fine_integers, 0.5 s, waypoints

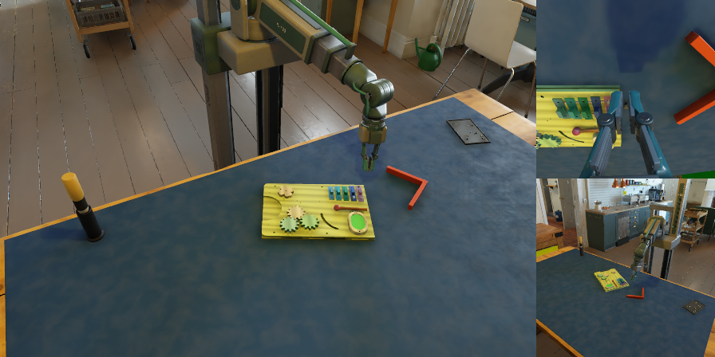R 619 93 71, 21 -9 -97, 43 90 1, 6. Base. Camera 1313 -603 872, -66 33 -67, 45 89 0
61875,9338,7111,6513,28436,-671,643,0,0,0

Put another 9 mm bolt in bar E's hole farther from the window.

62665,3215,5308,6911,27003,-1257,690,0,1,0
